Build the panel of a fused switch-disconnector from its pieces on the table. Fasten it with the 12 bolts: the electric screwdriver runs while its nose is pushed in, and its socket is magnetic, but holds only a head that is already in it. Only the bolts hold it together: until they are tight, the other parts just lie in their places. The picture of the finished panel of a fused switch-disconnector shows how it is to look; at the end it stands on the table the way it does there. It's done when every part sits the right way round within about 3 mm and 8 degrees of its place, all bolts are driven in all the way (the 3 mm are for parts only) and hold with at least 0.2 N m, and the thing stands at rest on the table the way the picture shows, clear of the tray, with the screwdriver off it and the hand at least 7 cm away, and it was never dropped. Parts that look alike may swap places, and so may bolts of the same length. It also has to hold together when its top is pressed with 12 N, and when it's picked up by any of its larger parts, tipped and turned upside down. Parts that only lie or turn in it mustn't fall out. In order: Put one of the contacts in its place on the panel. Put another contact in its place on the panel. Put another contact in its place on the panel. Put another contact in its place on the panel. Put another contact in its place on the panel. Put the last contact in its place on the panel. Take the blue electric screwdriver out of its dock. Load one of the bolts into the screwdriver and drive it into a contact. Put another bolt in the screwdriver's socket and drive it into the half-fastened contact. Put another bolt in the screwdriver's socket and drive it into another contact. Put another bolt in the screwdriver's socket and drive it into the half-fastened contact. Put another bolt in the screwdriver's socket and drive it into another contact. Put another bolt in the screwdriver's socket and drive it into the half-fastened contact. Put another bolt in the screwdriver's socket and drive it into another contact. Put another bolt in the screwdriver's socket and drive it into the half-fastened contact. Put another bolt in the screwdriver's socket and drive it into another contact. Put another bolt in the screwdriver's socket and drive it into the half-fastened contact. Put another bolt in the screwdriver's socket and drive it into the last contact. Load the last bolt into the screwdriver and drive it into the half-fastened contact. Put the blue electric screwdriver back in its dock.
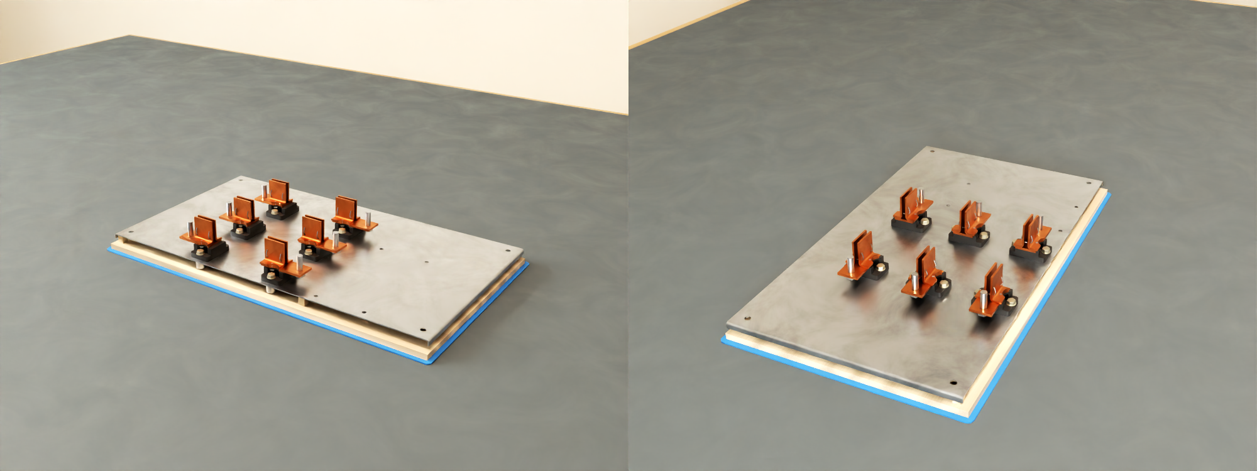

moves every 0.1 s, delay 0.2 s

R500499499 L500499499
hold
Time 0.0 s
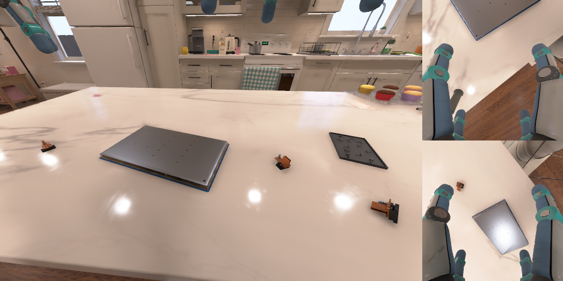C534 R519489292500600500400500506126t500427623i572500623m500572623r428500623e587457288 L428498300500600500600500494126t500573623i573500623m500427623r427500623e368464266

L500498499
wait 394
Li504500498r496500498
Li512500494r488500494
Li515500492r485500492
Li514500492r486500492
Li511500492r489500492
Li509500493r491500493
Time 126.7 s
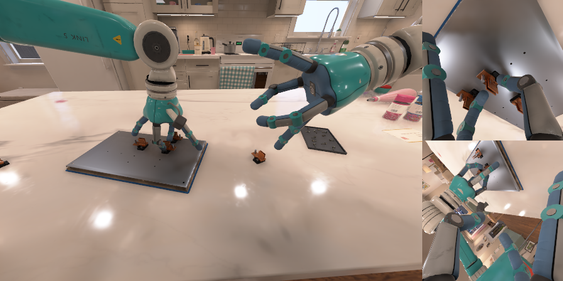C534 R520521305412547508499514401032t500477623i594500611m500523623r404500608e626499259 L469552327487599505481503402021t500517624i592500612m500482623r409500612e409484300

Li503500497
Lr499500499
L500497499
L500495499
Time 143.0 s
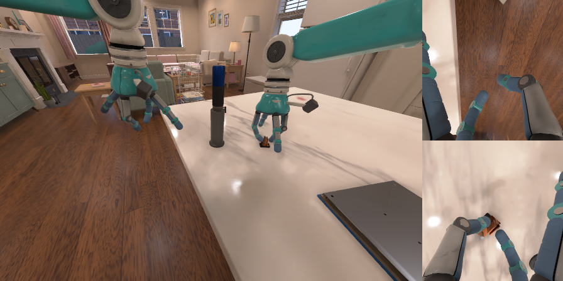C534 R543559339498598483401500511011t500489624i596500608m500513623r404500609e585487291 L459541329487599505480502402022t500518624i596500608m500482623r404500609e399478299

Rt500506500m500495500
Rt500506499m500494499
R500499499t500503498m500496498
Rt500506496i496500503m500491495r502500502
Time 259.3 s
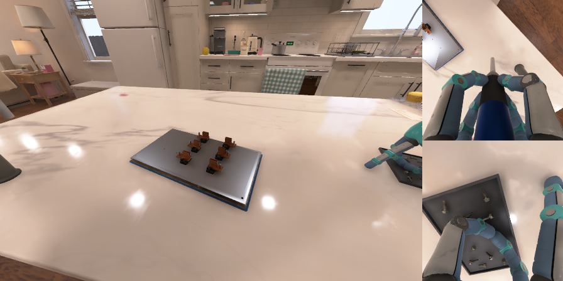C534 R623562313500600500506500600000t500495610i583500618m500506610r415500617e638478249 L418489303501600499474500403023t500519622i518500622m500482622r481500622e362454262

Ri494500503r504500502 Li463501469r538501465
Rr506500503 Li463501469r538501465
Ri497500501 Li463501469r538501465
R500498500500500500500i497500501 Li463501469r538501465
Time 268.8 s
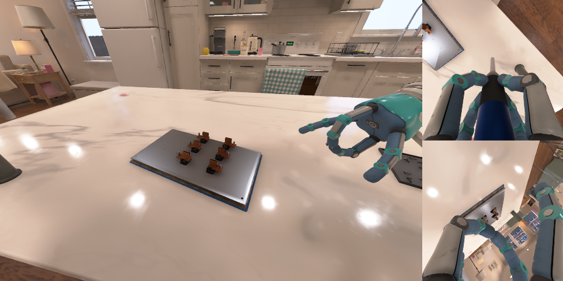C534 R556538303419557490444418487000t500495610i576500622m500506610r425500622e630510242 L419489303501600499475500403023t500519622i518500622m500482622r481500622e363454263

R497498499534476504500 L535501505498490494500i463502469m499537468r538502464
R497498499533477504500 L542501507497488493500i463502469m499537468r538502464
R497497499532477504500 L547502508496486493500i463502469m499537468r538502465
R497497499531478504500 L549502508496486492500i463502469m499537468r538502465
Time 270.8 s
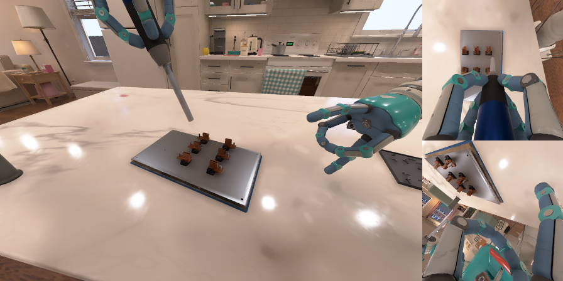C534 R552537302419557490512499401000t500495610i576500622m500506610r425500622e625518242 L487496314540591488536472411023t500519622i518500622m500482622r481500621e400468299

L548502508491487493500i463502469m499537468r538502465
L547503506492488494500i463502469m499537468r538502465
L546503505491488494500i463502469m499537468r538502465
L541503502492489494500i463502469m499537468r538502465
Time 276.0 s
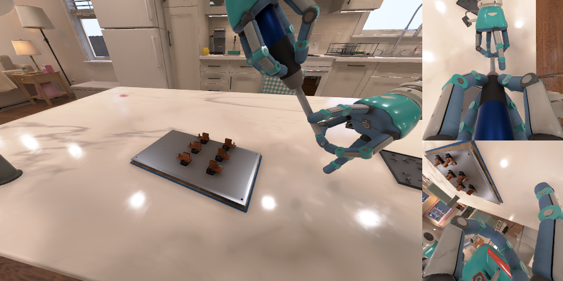C534 R552537302419557490512500401000t500495610i576500622m500506610r425500622e625518242 L529506309559579482545450426023t500519622i518500622m500482622r481500621e429478304

L503503496510514497500i463502469m499537468r538502465
L502501496510514497500i463502469m499537468r538502465
L501499497510513497500i463502469m499537468r538502465
L501499498509511497500i463502469m499537468r538502465
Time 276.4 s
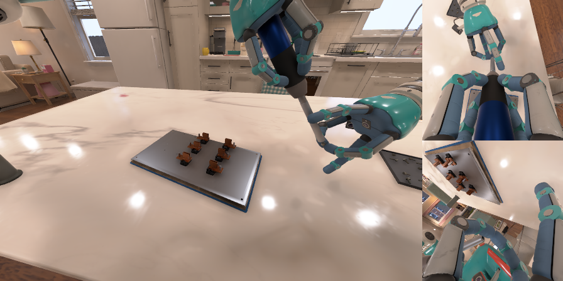C534 R551537302419557490512500401000t500495610i576500622m500506610r425500622e625518242 L530508308559579481528459413023t500519622i518500622m500482622r481500621e430480304

L501499499505506498500i463502469m499537468r538502465
L501499499i463502469m499537468r538502465
L501498499i463502469m499537468r538502465
L501498498i463502469m499537468r538502465
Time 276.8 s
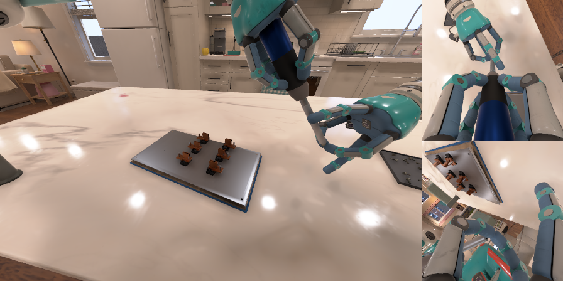C534 R551537302419557490512500401000t500495610i576500622m500506610r425500622e625518242 L531508308559579482518465408023t500519622i518500622m500482622r481500621e430480304

L500498498i463502469m499537468r538502465
L500498498i463502469m499537468r538502465
L500497498i463502469m499537468r538502465
L500497497i463502469m499537468r538502465
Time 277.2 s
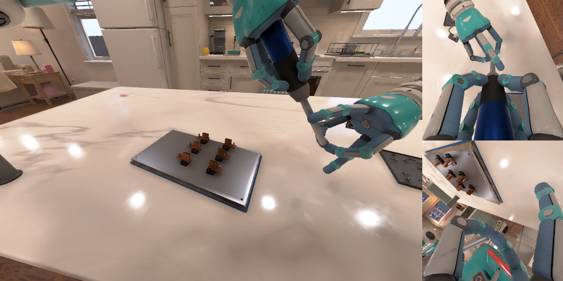C534 R551537302419557490512500401000t500495610i576500622m500506610r425500622e625518242 L531509308559579482518465408023t500519622i518500622m500482622r481500621e430480304

Li463502469m499537468r538502465
L500498497500501500500i463502469m499537468r538502465
R500498500 Li463502469m499537468r538502465
L501498498499499500500i463502469m499537468r538502465
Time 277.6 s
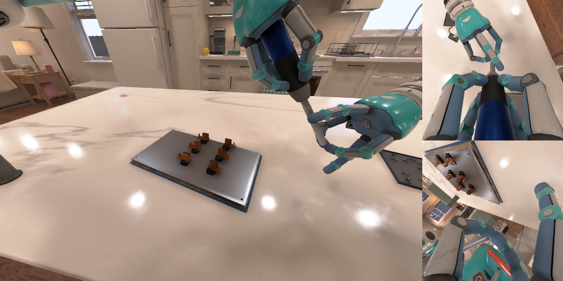C534 R551537302419557490512500401000t500495610i576500622m500506610r425500622e625518242 L531509307559579482518466408023t500518622i518500622m500482622r481500621e430480304

L500498499496496501500i463502469m499537468r538502465
L500499499497498501500i463502469m499537468r538502465
L500499499503505499500i463502469m499537468r538502465
L501499499504508498500i463502469m499537467r538502465
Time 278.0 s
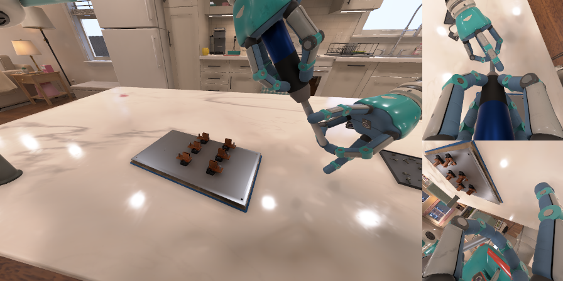C534 R552537302419557490512500401000t500495610i576500622m500506610r425500622e625518242 L531509307559579482521464409023t500518622i518500622m500482622r481500621e431480304

R500497499 L501498500498499500500i463502469m499537467r538502465
L501498499492490502500i463502469m499537467r538502465
L500498499489486503500i463502469m499537468r538502465
L500499499488485503500i463502469m499537468r538502465
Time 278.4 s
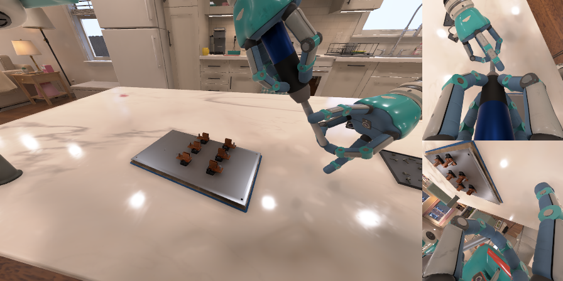C534 R552537302419557490512500401000t500495610i576500622m500506610r425500622e625518242 L532509307559579482525461411023t500518622i518500622m500482621r481500621e431480304

L500499499489485503500i463502469m499537468r538502465
L500498499491488503500i463502469m499537468r538502465
L500498499495494502500i463502469m499537468r538502465
Li463502469m499537468r538502465
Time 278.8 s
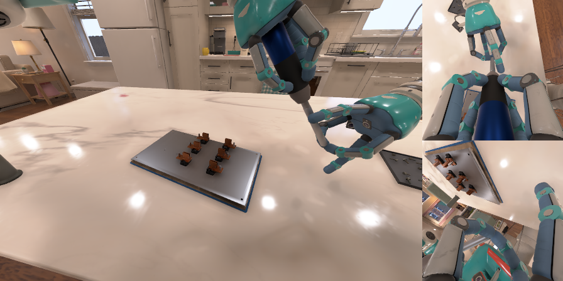C534 R552537302419557490512500401000t500494610i576500622m500506610r425500622e625518242 L532509307559579482543451425023t500519622i518500622m500482621r481500621e431480304

Li463502469m499537468r538502465
Li463502469m499537468r538502465
Li463502469m499537468r538502465
Li463502469m499537468r538502465
Li463502469m499537468r538502465
Li463502469m499537468r538502465
Li463502469m499537468r538502465
Li463502469m499537468r538502465
Li463502469m499537468r538502465
Li463502469m499537468r538502465
Li463502469m499537468r538502465
Li463502469m499537468r538502465
Li463502469m499537468r538502465
Li463502469m499537468r538502465
Li463502469m499537468r538502465
Li463502469m499537468r538502465
Rt500502498m500496497 Li463502469m499537468r538502465
Rt500500501m500499500 Li463502469m499537468r538502465
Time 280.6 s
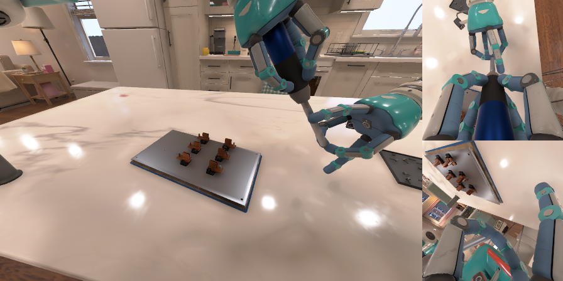C534 R552537302419557490512500401000t500494610i576500622m500506610r425500622e625518242 L532509307559579482544450425023t500519622i518500622m500482621r481500621e431480304

Rt500498500m500502500 Li463502469m499537468r538502465
Rt500497500m500503500 Li463502469m499537467r538502465
Rt500495500m500504500 L500497499i463502469m499537467r538502465
Rt500494500i506500497m500506499r494500497 Li463502469m499537468r538502465
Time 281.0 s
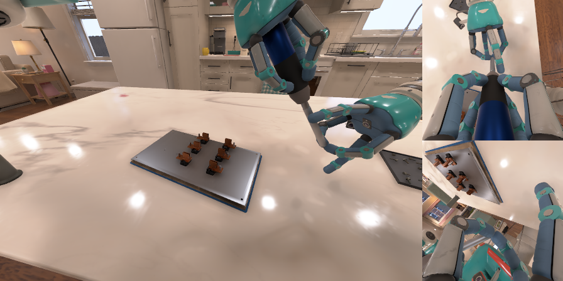C534 R552537302419557490512500401001t500493610i576500622m500508611r425500622e625518242 L532509307559579482544450425023t500519622i518500622m500482621r481500621e431480304

R500499499i513500493m500505500r487500493 Li463502469m499537468r538502465
Ri514500492r486500492 Li463502469m499537468r538502465
Ri513500491r487500491 Li463502469m499537468r538502465
Ri509500493r491500493 Li463502469m499537468r538502465
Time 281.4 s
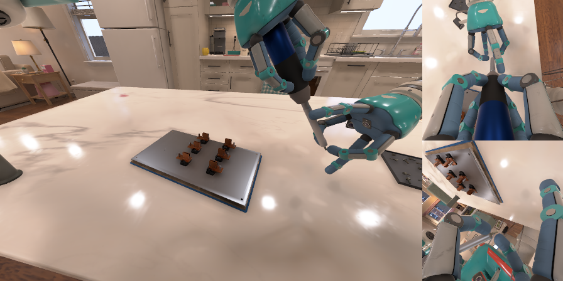C534 R552537302419557490512500401012t500487611i586500616m500513611r415500617e625518242 L532509307559579482544450425023t500519622i518500622m500482621r481500621e431480304

Ri507500495r493500495 Li463502469m499537468r538502465
Rt500499501 Li463502469m499537468r538502465
R501497499r498500498 Li463502469m499537468r538502465
R505494499 L499497499i463502469m499537467r538502465
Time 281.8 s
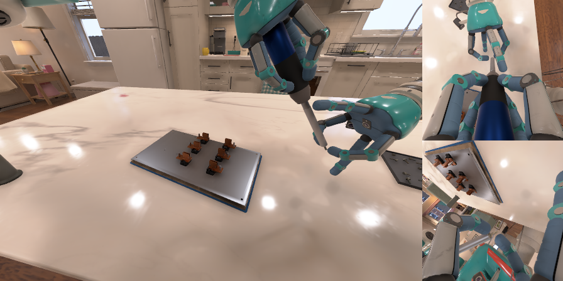C534 R552537302419557490512500401013t500487611i596500609m500514611r404500609e625518242 L532509307559579482544450425023t500519622i518500622m500482621r481500621e431480304

R511491498t500501499m500498499 L498495500i463502469m499537467r538502465
R518487497t500504498i498500502m500495497r501500500 L496492500i463502469m499537468r538502465
R526488497t500506496i495500504m500492495r502500502 L492488505i463502469m499537468r538502465
R533493499500500499500t500500501i501500499m500501501r497500497 L488485512i463502469m499537468r538502465
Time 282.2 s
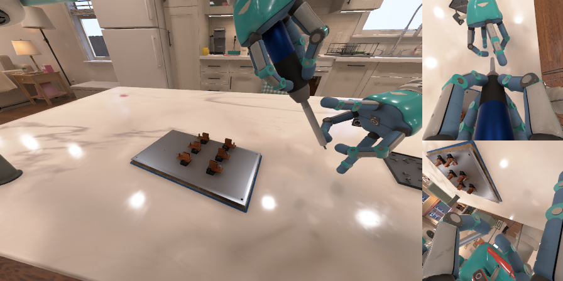C534 R558534302419557490512500401009t500489610i595500609m500511609r408500613e627516240 L531508308559579482544450425023t500519622i518500622m500482621r481500621e430480304

R538499502500500496500i502500498r497500497 L483486519502501503500i463502469m499537467r538502465
R542505504501501490500m500504503 L479490524504503507500i463502469m499537467r538502465
R542508505501501482500r498500498 L473495527506505511500i463502469m499537468r538502465
R540507505501502475500 L467501528509507516500i463502469m499537468r538502465
